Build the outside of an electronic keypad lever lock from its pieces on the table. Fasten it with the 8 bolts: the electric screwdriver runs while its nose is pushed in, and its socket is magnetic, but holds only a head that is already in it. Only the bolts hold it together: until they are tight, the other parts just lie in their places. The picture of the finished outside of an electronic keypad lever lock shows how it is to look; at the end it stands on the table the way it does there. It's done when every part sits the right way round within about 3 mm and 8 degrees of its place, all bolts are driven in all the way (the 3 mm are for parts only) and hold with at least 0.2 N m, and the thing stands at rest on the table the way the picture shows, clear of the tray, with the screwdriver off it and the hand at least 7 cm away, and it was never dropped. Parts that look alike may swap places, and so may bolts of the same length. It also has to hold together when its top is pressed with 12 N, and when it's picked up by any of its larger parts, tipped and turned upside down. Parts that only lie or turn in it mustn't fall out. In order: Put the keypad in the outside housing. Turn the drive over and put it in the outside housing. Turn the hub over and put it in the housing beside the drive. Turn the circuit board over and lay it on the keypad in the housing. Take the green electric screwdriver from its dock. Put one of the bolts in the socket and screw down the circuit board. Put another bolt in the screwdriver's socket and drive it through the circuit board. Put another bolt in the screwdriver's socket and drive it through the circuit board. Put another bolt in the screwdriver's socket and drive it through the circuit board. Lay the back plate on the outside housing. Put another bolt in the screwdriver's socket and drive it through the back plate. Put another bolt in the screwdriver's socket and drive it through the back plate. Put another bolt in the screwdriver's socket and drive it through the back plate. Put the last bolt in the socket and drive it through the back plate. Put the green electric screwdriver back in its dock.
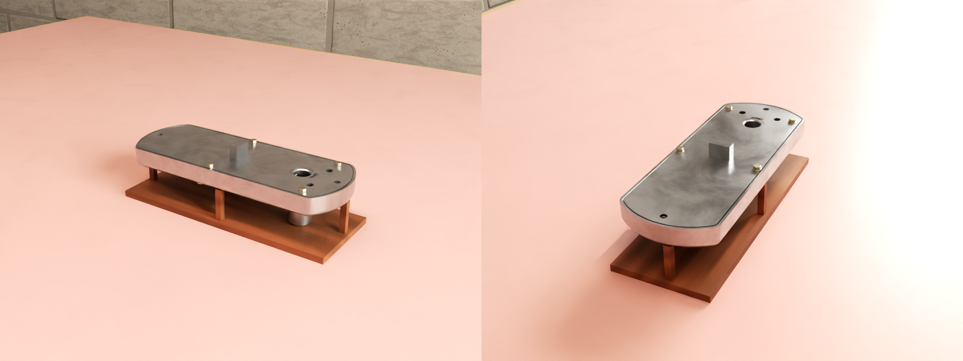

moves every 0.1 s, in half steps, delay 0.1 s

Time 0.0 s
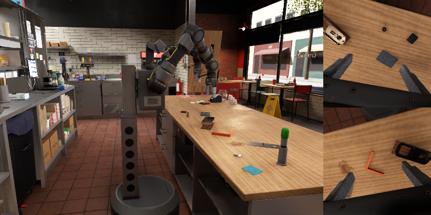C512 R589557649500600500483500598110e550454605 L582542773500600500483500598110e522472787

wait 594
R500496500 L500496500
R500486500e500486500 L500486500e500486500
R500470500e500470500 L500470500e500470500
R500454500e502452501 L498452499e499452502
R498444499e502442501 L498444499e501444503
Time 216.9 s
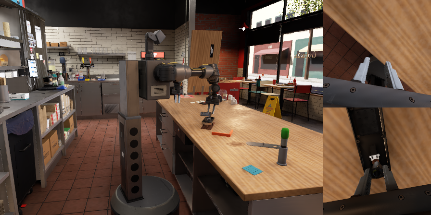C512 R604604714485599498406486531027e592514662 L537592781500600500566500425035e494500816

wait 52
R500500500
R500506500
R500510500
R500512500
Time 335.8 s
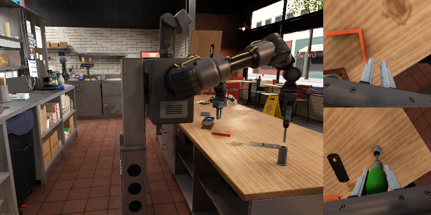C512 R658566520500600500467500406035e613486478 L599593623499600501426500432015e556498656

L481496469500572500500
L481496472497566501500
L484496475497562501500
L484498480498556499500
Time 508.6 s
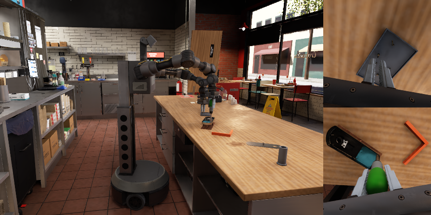C512 R598584677500600500546500411035e546491651 L604620807500600500598500517010e560527841

hold
hold
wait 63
R501500503
hold
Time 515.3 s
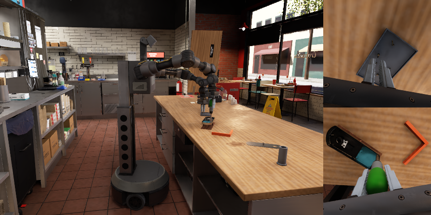C512 R598584677500600500546500411035e546491651 L604620807500600500598500517010e560527841

R503500504
hold
R503500504
R503500504
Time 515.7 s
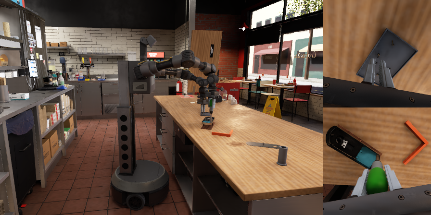C512 R598584678499600499546499411035e547491652 L604620807501600500599500517010e560527841

R504500505
hold
R503498506
hold
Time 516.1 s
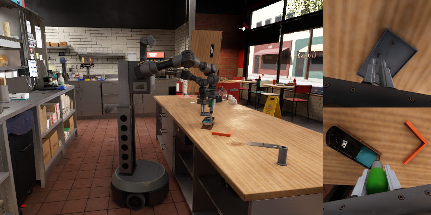C512 R598584678499600498546499411035e547491653 L604620807501600500599499517010e560527841

hold
hold
hold
hold
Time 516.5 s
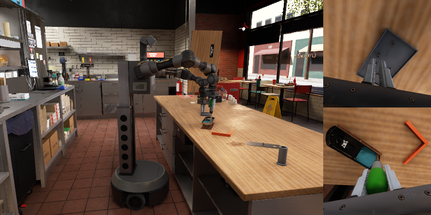C512 R598584678499600498546499411035e547491654 L604620807501600500599500517010e560527841

hold
hold
hold
hold
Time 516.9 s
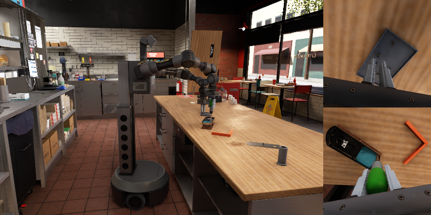C512 R598584678499600498546499411035e547491654 L604620807501600500599500517010e560527841

hold
hold
hold
hold
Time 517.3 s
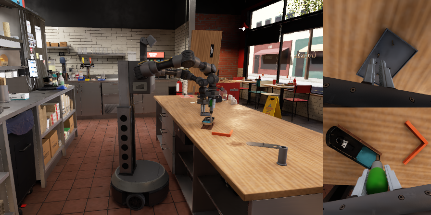C512 R598584678499600498546499411035e547491654 L604620807501600500598500517010e560527841

hold
hold
hold
hold
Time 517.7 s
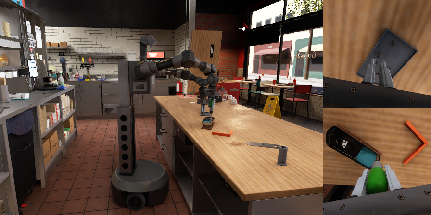C512 R598584678499600498546499411035e547491654 L604620807501600500598500517010e560527841

hold
hold
hold
hold
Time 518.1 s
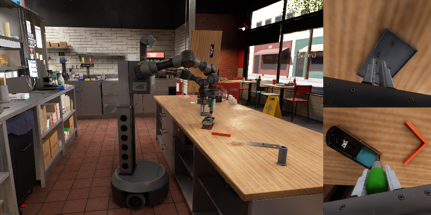C512 R598584678499600498546499411035e547491654 L604620807501600500598500517010e560527841

hold
hold
hold
hold
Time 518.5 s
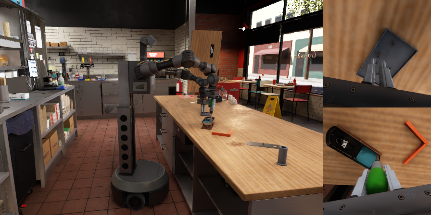C512 R598584678499600498546499411035e547491653 L604620807501600500598500517010e560527841

hold
hold
hold
hold
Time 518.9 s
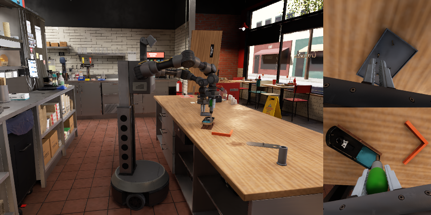C512 R598584678499600498546499411035e547491654 L604620807501600500598500517010e560527841

hold
hold
hold
hold
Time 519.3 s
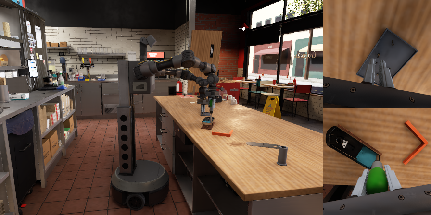C512 R598584678499600498546499411035e547491654 L604620807501600500598500517010e560527841

hold
hold
hold
hold
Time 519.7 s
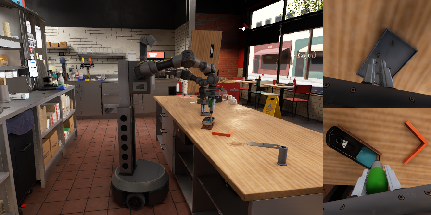C512 R598584678499600498546499411035e547491653 L604620807501600500598500517010e560527841

hold
hold
hold
hold
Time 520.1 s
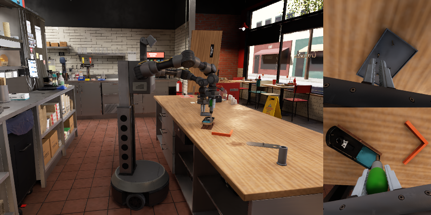C512 R598584678499600498546499411035e547491654 L604620807501600500598500517010e560527841

hold
hold
hold
hold
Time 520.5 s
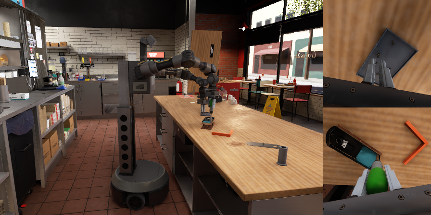C512 R598584678499600498546499411035e547491653 L604620807501600500598500517010e560527841

hold
hold
hold
hold
hold
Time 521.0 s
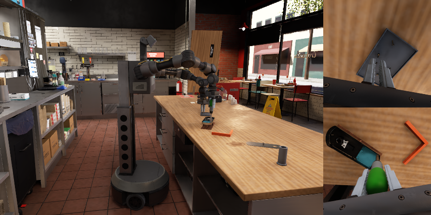C512 R598584678499600498546499411035e547491653 L604620807501600500598500517010e560527841

hold
hold
hold
hold
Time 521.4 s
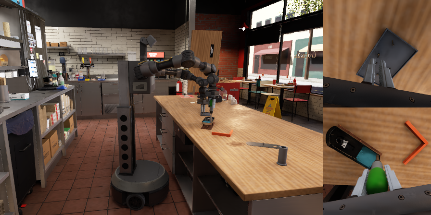C512 R598584678499600498546499411035e547491653 L604620807501600500598500517010e560527841

hold
R503500504
hold
hold
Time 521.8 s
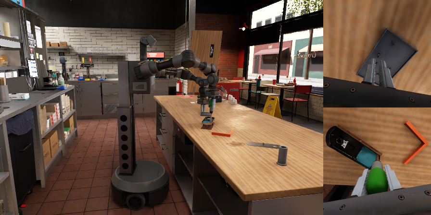C512 R598584678499600498546499411035e547491653 L604620807501600500598500517010e560527841

hold
hold
hold
hold
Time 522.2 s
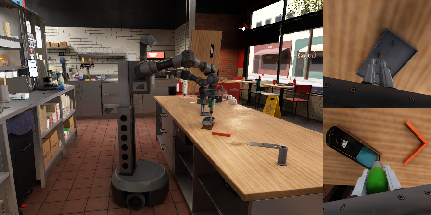C512 R598584678499600498546499411035e547491653 L604620807501600500598499517010e560527841

hold
hold
hold
hold
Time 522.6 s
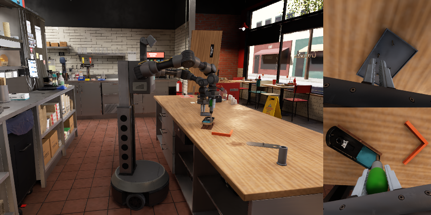C512 R598584678499600498546499411035e547491653 L604620807501600500598500517010e560527841

hold
hold
hold
hold
